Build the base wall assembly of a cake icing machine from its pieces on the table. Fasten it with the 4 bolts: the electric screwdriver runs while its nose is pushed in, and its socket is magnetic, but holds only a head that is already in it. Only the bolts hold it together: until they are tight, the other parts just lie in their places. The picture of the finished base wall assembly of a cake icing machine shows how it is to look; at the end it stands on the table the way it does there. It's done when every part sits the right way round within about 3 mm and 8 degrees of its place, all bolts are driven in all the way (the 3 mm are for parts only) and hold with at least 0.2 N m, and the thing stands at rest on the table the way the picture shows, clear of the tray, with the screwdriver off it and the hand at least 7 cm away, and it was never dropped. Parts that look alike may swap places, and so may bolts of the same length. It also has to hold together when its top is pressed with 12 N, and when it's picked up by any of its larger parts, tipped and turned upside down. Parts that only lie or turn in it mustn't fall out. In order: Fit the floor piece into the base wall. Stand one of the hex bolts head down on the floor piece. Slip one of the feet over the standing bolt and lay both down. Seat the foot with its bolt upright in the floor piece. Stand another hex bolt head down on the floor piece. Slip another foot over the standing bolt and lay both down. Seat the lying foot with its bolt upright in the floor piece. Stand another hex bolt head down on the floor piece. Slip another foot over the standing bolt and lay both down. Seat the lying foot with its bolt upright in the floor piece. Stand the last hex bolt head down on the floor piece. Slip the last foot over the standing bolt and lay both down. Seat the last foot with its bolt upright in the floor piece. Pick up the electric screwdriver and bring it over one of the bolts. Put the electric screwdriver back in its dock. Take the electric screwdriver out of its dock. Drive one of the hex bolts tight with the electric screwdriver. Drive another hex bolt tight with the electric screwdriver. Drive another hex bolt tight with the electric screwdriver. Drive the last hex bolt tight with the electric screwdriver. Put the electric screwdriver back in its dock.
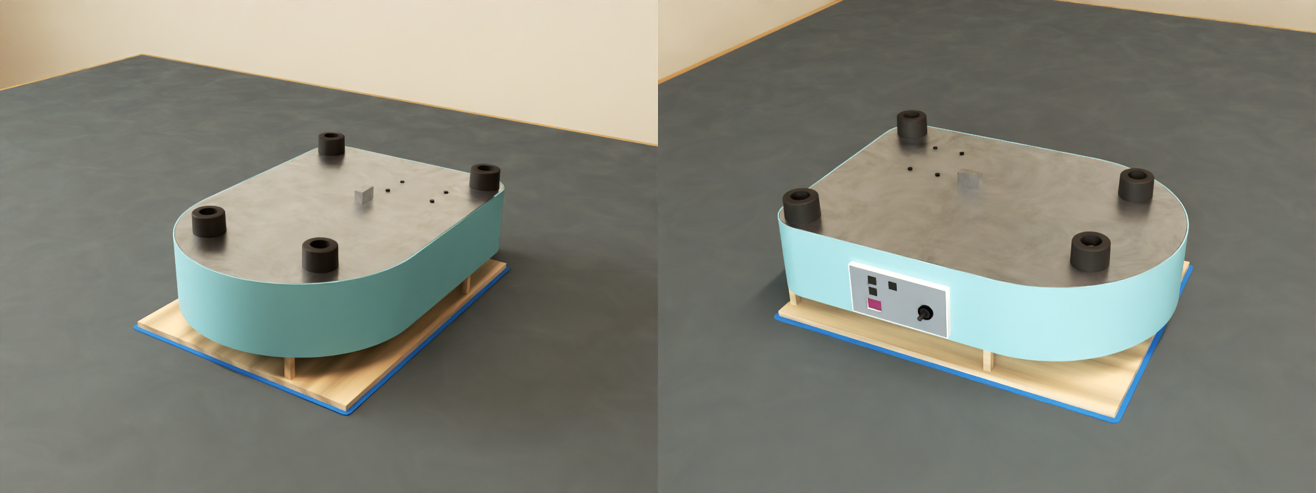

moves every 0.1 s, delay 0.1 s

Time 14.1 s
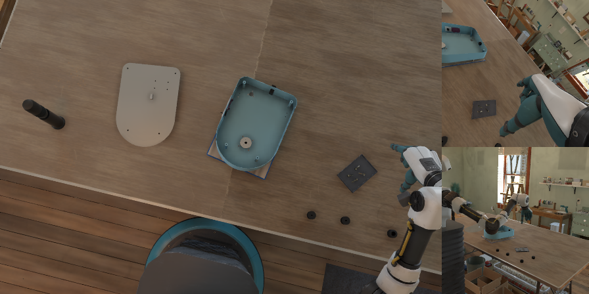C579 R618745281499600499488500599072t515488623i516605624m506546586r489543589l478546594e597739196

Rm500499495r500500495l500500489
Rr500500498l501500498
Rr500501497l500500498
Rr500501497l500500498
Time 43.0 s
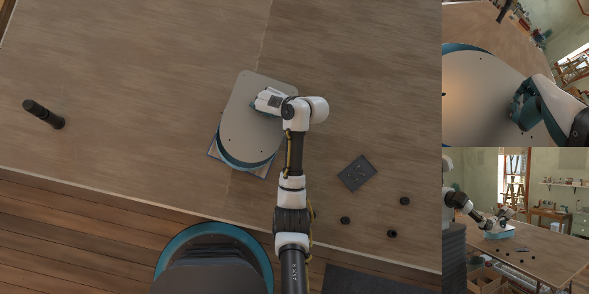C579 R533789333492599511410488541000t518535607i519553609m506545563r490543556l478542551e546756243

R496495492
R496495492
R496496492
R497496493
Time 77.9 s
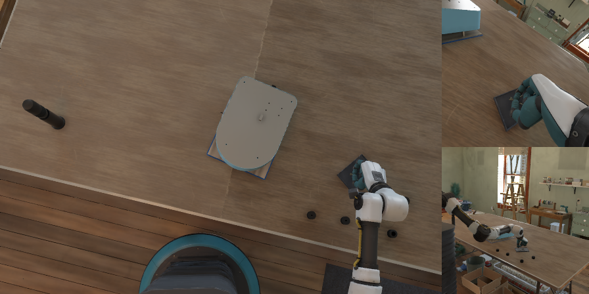C579 R610807283482598503518500598000t518541605i519553607m507545563r490543556l478541551e585750183

hold
hold
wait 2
Ri503486489
hold
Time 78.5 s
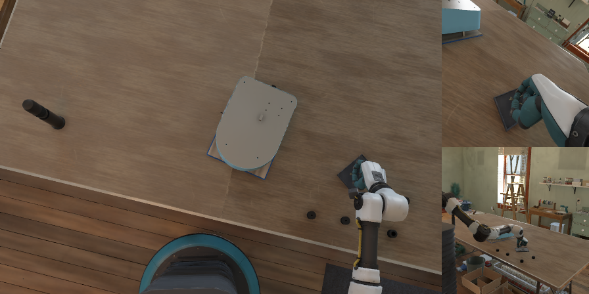C579 R610807283482598503518500598000t518541606i519554607m507545563r490543556l478541551e585750183

hold
hold
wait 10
R499494499
R500485499
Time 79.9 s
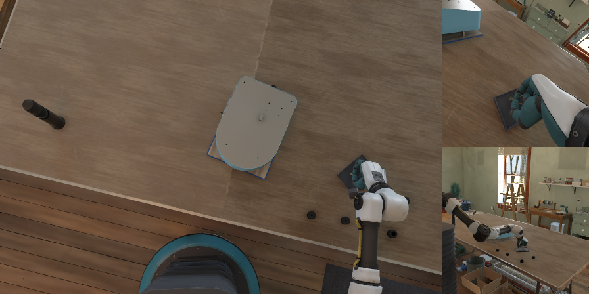C579 R610807283482598503518500598000t518541606i519554607m507545563r490543556l478541551e585750183

R497477499501499499500
R489475501504495497500
R479478504506491495500
R472484507508488493500
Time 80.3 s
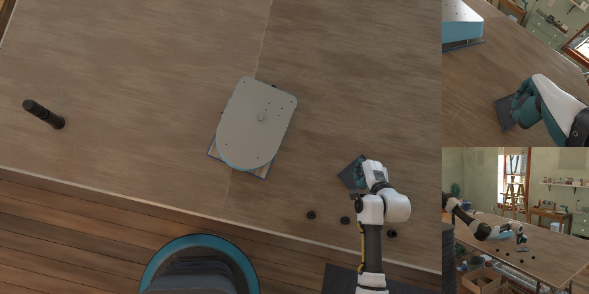C579 R608799284485599505514497599000t518541606i519554607m507545563r490543556l478541551e588746181

R467488508509487492500
R466491508510486491500
R465492509511485491500
R465493509511485491500
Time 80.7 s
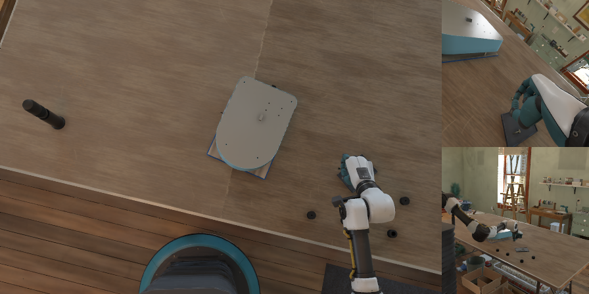C579 R596795288494599516495484599000t518541606i519554607m507545563r490543556l478541551e588747177

R466494509510486491500
R466494509510486491500
R466493509510486491500
R467492509511486492500
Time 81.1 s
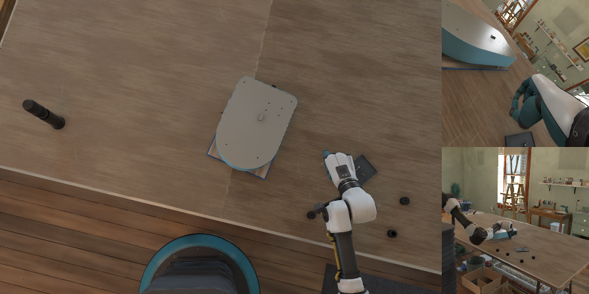C579 R583793292502596529473472592000t518541606i519554607m507545563r490543556l478541551e584754176

R467492508511485492500
R467492507510485491500
R467492508510485491500
R467494508510486491500
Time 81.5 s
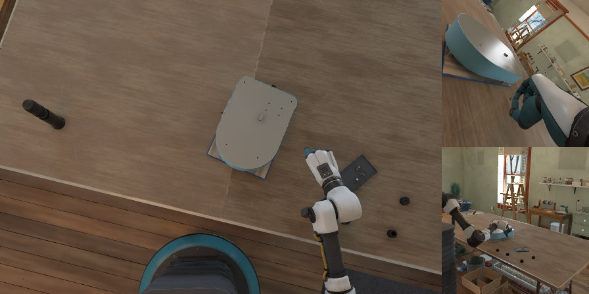C579 R570790296506590544451465580000t518541606i519554607m507545563r490543556l478541551e578760177

R468494508510486491500
R468494508510485491500
R469493508511485491500
R469493509511485491500
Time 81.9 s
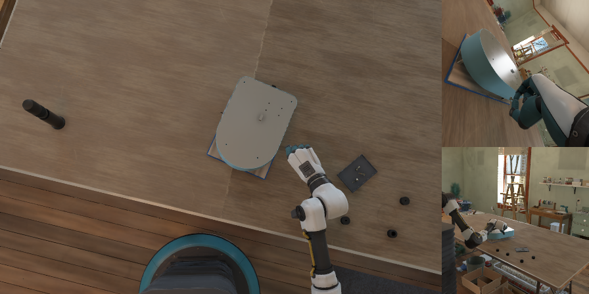C579 R558788300507582557432462563000t518541606i519554607m507545563r490543556l478541551e571766179

R469493509510486491500
R469493509510486491500
R468493509510485491500
R468493508510485491500
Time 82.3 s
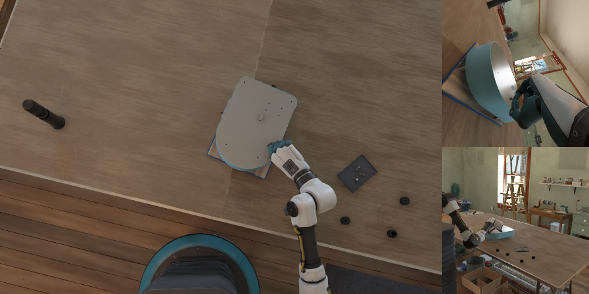C579 R545786305504572570417464542000t518541606i519554607m507545563r490543556l478541551e563770183

R468493508510485491500
R468494508510486491500
R468493509510485491500
R468493508510485491500
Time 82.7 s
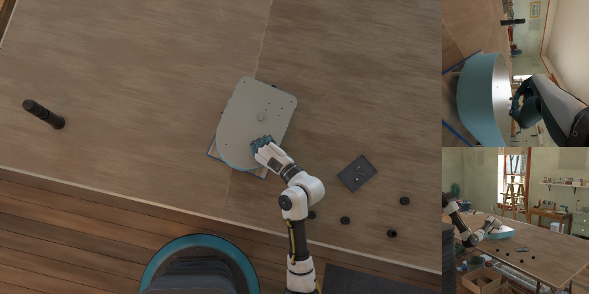C579 R532783309497561579406471519000t518541606i519554607m507545563r490543556l478541551e555773189

R469492508510486491500
R469492508510486491500
R470492509510485491500
R470492509510485491500
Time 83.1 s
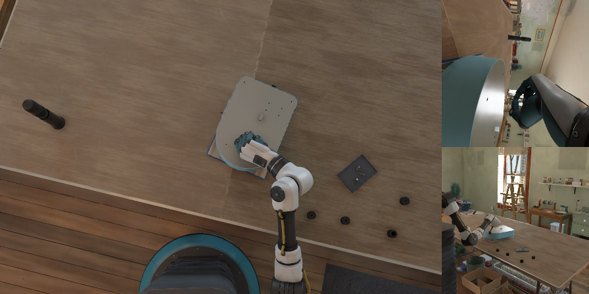C579 R520780313488550585402482496000t518541606i519554607m507545563r490543556l478541551e546774196

R471492509510486492500
R471493508510486492500
R475497507508488493500
R484506504505493495500
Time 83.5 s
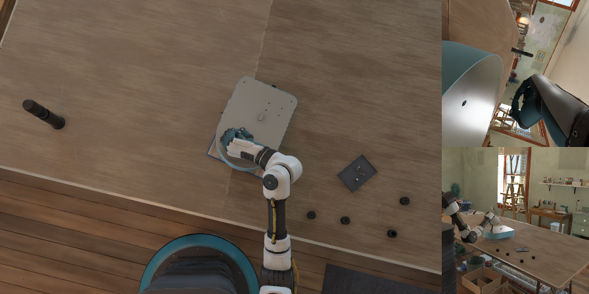C579 R508778317476540588403496475000t518541606i519554607m507545563r490543556l478541551e538773203

R492510502502497498500
R497507500
hold
hold
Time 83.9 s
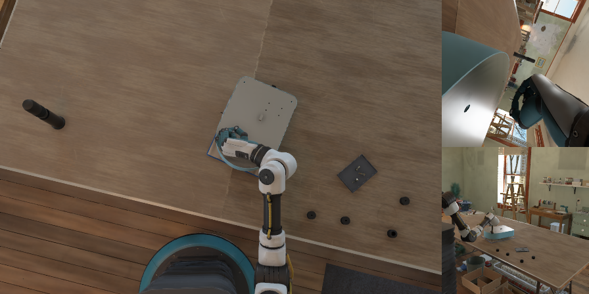C579 R505781318473538588404499471000t518541606i519554607m507545563r490543556l478541551e535773206

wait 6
Rt502514491
hold
R500499499
R500503499
R500508499500500499500
R499511499
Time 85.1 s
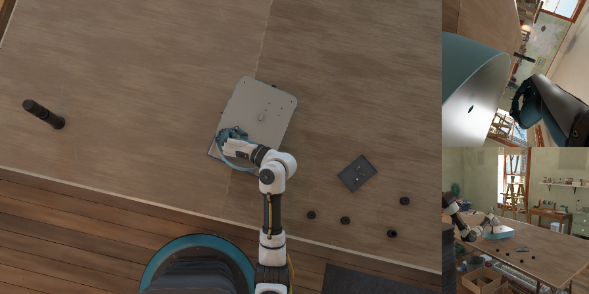C579 R505782318473538588404499471000t518541606i519554607m507545563r490543556l478541551e535773206

R499511500
R499508500
R499504499
hold
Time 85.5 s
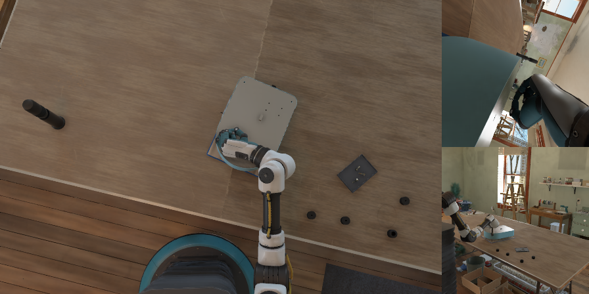C579 R505786319473538588404500471000t518541606i519554607m507545563r490543556l478541551e535773205

Rt502511494i503489492
Rt501504498i501496497
Rt500499500i500501500
Rt500497500i500503500
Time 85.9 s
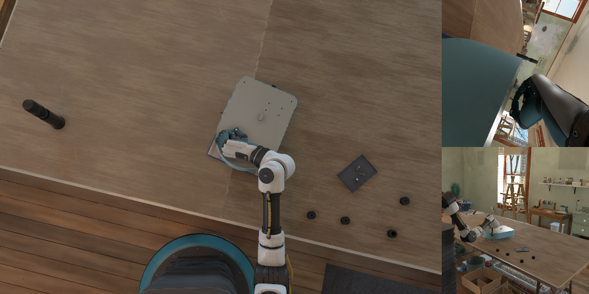C579 R505787318473538588404500471000t519540606i519554607m507545563r490543556l478541551e535773205

Rt500494501i500505500
Rt500492501i499508500m500499505r500498503l500499501
Rt499494501m500500506r500499503l501498505
Rt499496500m500500506r500498507l500499504
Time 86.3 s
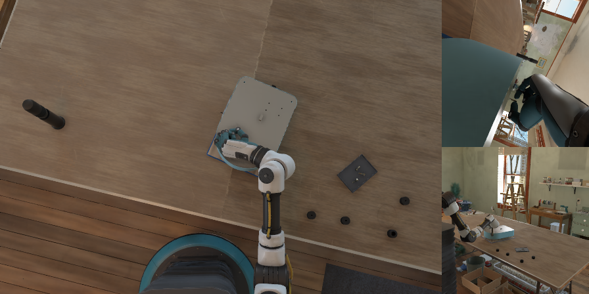C579 R505787318473538588404500471001t519535606i519559607m507544564r490543557l478541551e535773205

Rm499500506r500499505l500499503
Rm499499505r500500504l500500502
R499497499r500500502
R499490499m500500502r500500502l501500502
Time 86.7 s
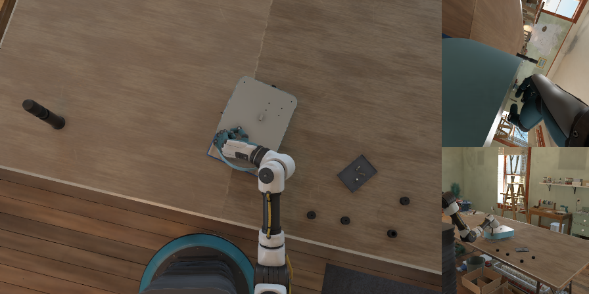C579 R505787318473539588404500471006t518531606i518563607m506543573r490541564l478540556e535773205

R499483499
R499479500497500499500l500500502
R498480500493500498500r500499501
R498483500488500496500
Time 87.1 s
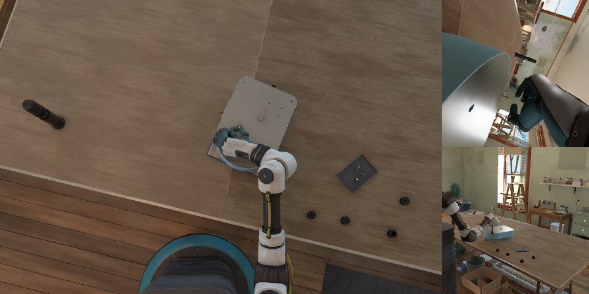C579 R505781318473541587404500471007t518531606i518563607m506543574r490541565l479539558e535773206

R498487500484500495500
R499488501481500494500l501499501
R499489501480500494500
R499488501481500494500
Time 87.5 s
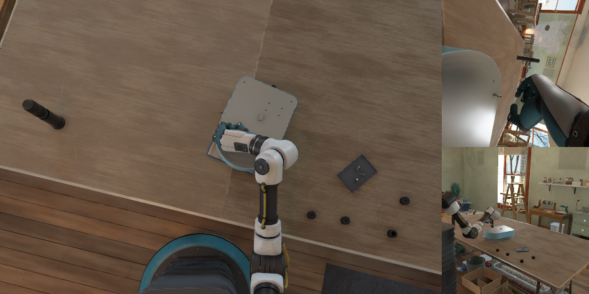C579 R505777318477561576404500471007t518531606i518563607m506543574r490540566l479539559e531769214

R499489501483500494500
R499491501486500495500
R499493500490500497500
hold
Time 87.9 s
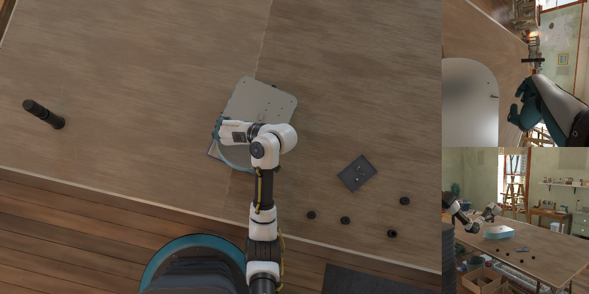C579 R505775319482578560404500471007t518531606i518563607m506543574r490540566l479539560e527761224

hold
hold
hold
hold
hold
hold
hold
hold
hold
hold
R499498499
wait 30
Rt500500501i500501502
Rt500495507i498508510
Rt501481516i497524517
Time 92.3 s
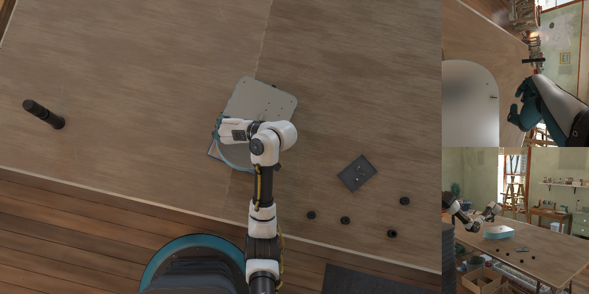C579 R505774318482579558404500471007t518531607i518563608m506543574r490540566l479539560e527760226

Rt500466516i497532514
Rt500467510i500532505
Rt498477501
Rt497489498
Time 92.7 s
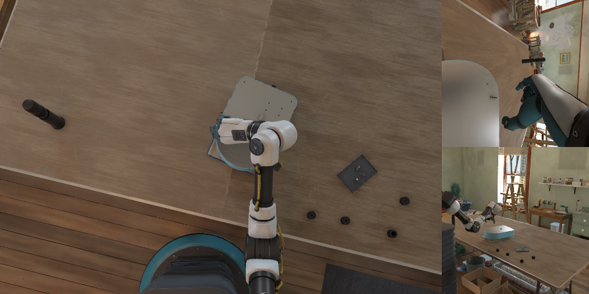C579 R505774318482579558404500471055t518500625i515597625m506544574r490540566l479539560e527760226

Rt498494498i500502499
hold
hold
hold
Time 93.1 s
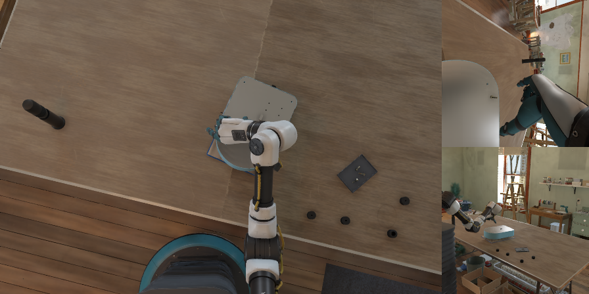C579 R505774318482579558404500471071t516488623i516605624m506544574r490540566l479539560e527760226

R501499497498501500500t500501501i500499501
R506500492495503501500
R513502486492505502500t500503501i500497501
R520505481489507502500
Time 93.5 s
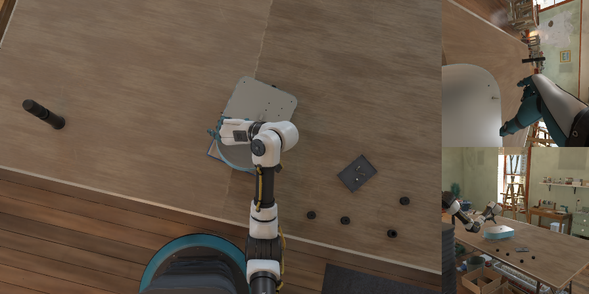C579 R507775317483582555404498473070t515489623i515605624m506544574r490540566l479539560e528760226

R525507477486509503500t500504501i500496501
R527508475484510504500
R528508475484510504500t500505501i500494501
R527508474484510504500t500510502i500489502m500500498r500501498l500501498
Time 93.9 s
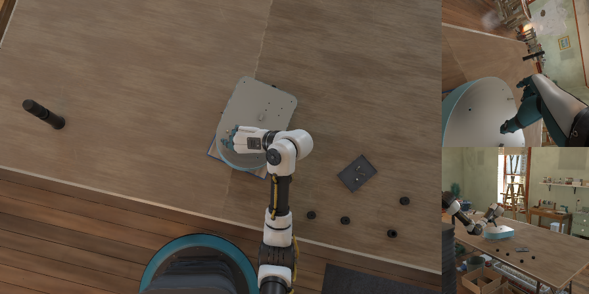C579 R517778307485590540401489487064t515492624i516601625m506544574r490540566l479539560e537763221

R527508474484510503500t500518502i500482502m500500497r500500497l500500497
R527508474484510503500t501528501i501473501m500500497r500500497
R527508475484510504500t500522500m500500497r500500497l501500497
R528508475484510504500t500521497i501480497m500500497r500500497
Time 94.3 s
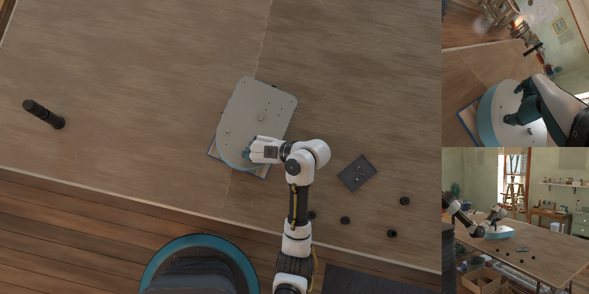C579 R528782296485596522401484504029t516515626i516576627m506544571r490540563l479539557e549764214

R529508474484510504500t499484498i499518498m500500502r500500502l500500502
R528508473484510504500m500500502r500501504l500500502
R527508473484510504500t500492499i499509499
R527508473484510504500t500495499i500504499m500500503r500500502l500500502
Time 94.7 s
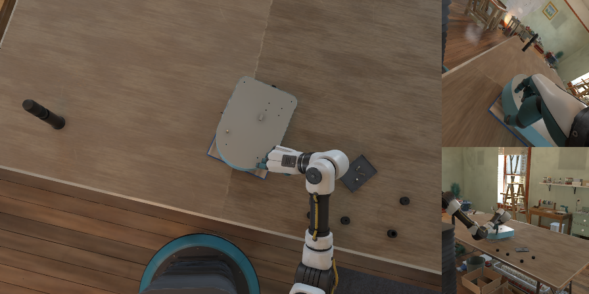C579 R540787285481598502404481522042t515508625i515587626m506544572r490540565l479539558e562762206

R527508474484510504500t500501500i500499500
R528509474484510503500t500497500
R528509474484510503500t500502500i500497500
R529509474484510504500
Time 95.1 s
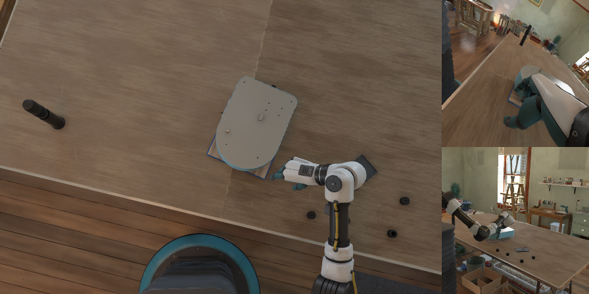C579 R551790274475596484409483539041t515508624i515585625m506543574r490540566l479539559e573758198

R529509474484510504500t500501500i500499500
R529510474484510504500t500509500i500492500m500500499r500500499l500500499
R529510475484510503500t501517498i501484498m500500497r500500497l500500498
R529509474484510503500t501527495i502474495l501500497
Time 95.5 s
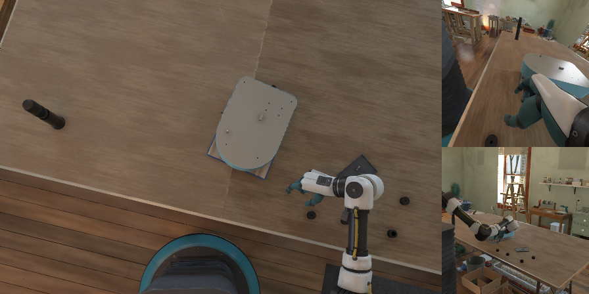C579 R561794265468589469416488553036t515511624i515582625m506543574r490540566l479539559e581752191

R528509475484510503500t501525494i502477494m500500497r500500497
R526510475485509504500t499492502i499509502m500500502r500500502l500500502
R520512480488507503500i498517504l500500502
R510514488493504501500
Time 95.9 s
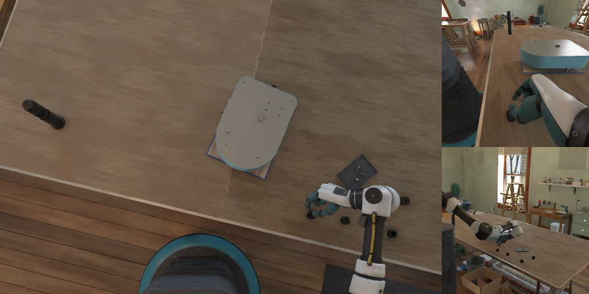C579 R573799253457578455425497567009t516530623i516565624m506543572r491540564l479539558e585748188

R502511495l500500501
R498505498
hold
R499499499500500500500
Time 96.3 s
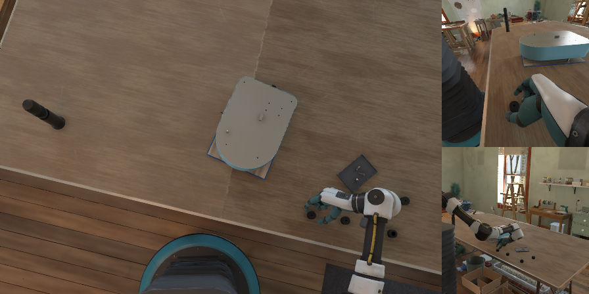C579 R575803251455576452427500568026t515518625i515575625m506543574r491540566l479539559e585749188

hold
hold
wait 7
R499502501
R499506502t500502500
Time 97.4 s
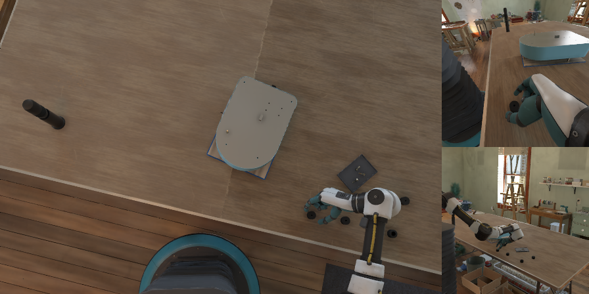C579 R575803251455576452427500568026t515518625i515575625m506543574r491540566l479539559e584749188

R498509501t500507499i500496500m500500499r499500499l500500499
R498509500t500508499i500495500m500500497r500500497l501500498
R499508499t501507499i501493499r500500497l501500497
R499507499t500498500i499500500m500500502r500500501l500500501
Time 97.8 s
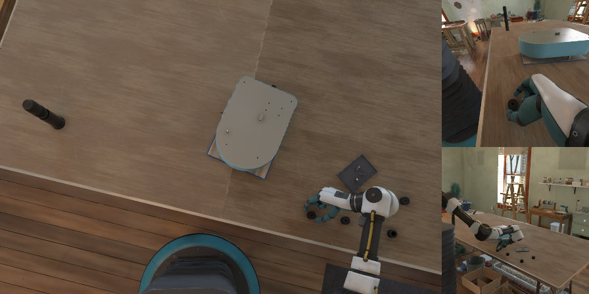C579 R575807252455576452427500568019t515523624i515572625m506543573r490540565l479539558e582751190

Ri500502500m500500502
R499500500m500500502l500500502
Rm500500501l500500501
hold
